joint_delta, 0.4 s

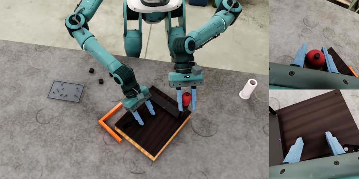R joints 76 35 -85 74 -100 45 0, 651 -137 826, 49 39 -78, 63 -78 0, 56. L joints 90 0 -78 52 -136 70 54, 712 -10 1001, 75 1 -66, -2 -100 -3, 34. Torso joints 310. Base. Camera 1154 -239 1830, -54 6 -84, 10 100 0

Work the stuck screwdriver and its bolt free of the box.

R491490493481503503490501 L499503503493505493493477 T499 B500500500
